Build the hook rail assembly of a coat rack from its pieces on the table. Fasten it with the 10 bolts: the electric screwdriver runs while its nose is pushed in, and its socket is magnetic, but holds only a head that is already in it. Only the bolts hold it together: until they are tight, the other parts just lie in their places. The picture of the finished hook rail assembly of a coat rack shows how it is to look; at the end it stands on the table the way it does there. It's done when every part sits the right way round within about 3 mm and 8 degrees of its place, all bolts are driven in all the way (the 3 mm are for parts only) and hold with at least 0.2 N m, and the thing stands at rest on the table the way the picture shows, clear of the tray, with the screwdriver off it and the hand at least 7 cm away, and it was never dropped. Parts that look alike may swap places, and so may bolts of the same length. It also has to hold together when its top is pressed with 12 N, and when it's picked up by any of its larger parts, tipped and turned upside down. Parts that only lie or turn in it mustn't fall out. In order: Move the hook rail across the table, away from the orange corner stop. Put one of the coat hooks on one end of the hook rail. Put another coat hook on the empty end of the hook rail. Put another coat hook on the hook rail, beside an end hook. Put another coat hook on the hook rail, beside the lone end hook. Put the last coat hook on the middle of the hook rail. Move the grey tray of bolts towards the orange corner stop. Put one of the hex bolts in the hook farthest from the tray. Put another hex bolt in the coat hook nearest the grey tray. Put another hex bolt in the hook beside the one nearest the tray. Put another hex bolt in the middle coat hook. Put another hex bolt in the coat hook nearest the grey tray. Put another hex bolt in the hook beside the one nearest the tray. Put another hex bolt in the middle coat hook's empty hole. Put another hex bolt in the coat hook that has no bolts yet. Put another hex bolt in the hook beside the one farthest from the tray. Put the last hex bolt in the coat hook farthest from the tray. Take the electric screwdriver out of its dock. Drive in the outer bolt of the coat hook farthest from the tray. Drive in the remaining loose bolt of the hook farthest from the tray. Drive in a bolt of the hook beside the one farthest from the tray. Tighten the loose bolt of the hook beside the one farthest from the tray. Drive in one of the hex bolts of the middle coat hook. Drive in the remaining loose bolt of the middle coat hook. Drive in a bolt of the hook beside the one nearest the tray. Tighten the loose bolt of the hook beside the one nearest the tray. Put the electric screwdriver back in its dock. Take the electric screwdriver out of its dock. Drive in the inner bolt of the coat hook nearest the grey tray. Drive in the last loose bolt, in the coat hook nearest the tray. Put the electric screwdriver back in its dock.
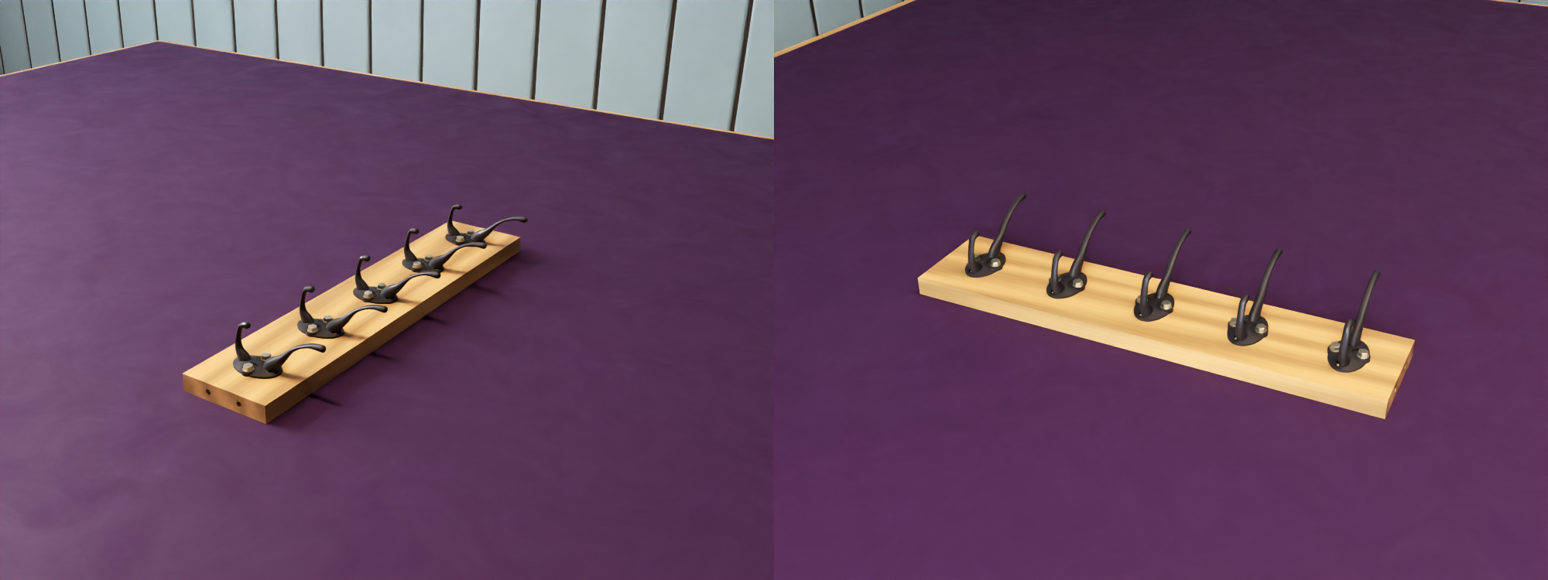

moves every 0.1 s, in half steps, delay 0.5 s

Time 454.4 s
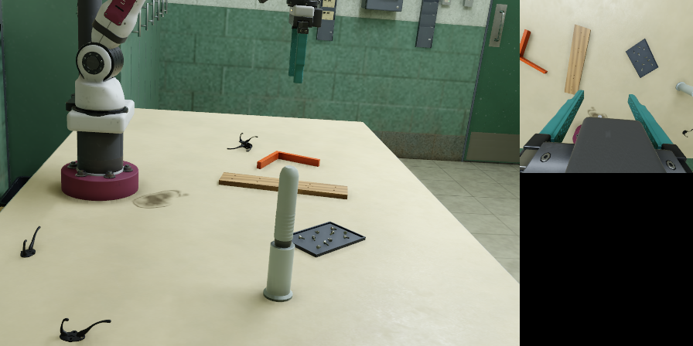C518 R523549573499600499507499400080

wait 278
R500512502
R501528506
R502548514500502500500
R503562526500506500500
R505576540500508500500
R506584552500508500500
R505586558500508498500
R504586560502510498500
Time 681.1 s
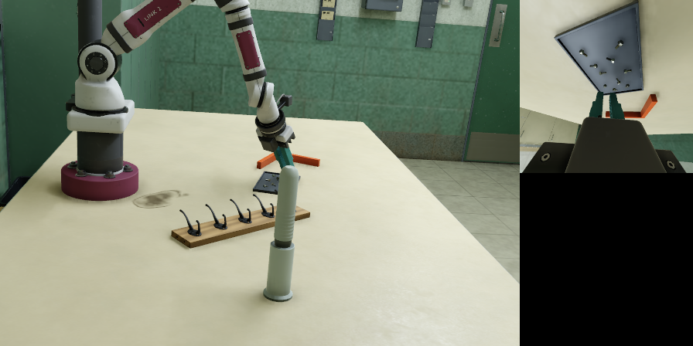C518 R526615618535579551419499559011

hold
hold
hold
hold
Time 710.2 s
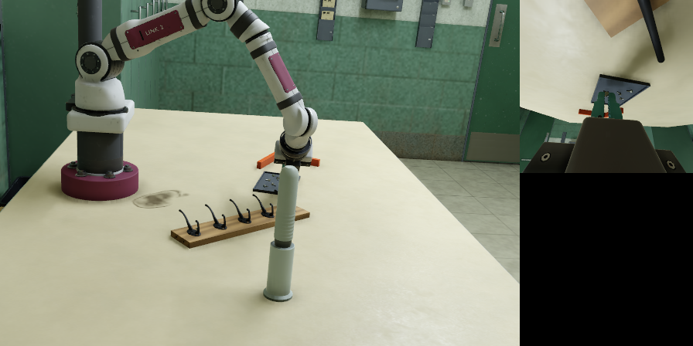C518 R526615597498574567400496501006

R508490469469520514500
R506494467469520514500
R506494465469520512500
R504494465469520512500
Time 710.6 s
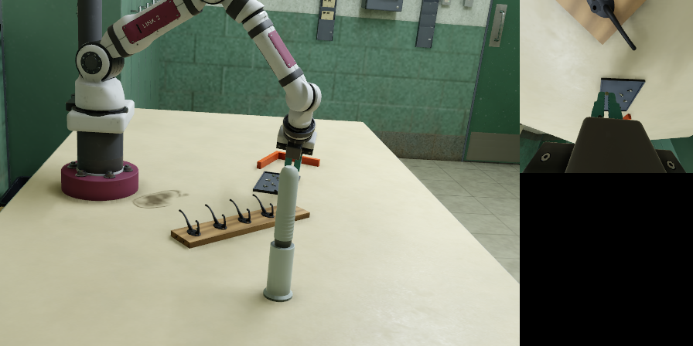C518 R527612592499585552402490515006

R506496465469520514500
R504498465469522514500
R502500466469522514500
R500502468469520514500
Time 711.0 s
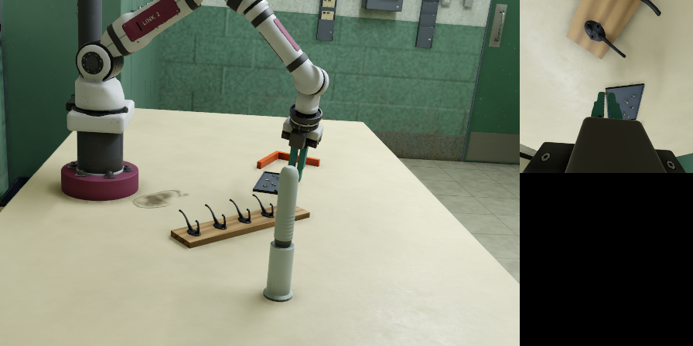C518 R528609584496595530407485535006

R502504466469520514500
R502504466469520512500
R502506468469520512500
R498510470469520514500
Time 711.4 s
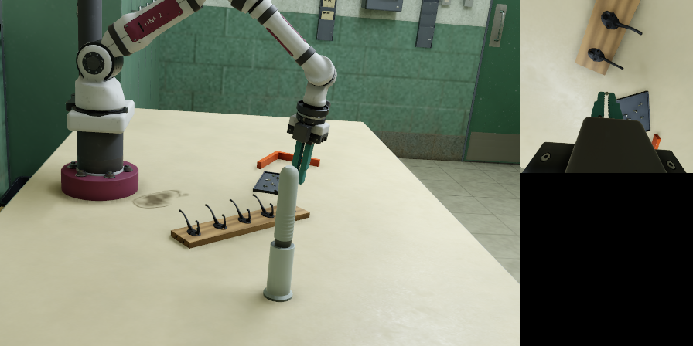C518 R529608577490599510416486552006

R496514470469520514500
R495520474475514509500
R494526481485508506500
R492526487492504503500
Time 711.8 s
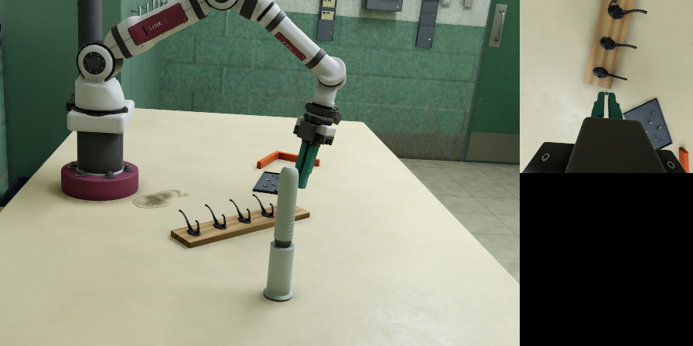C518 R529608570480598491426491566006

R495520493
R498510498
R498504500
hold
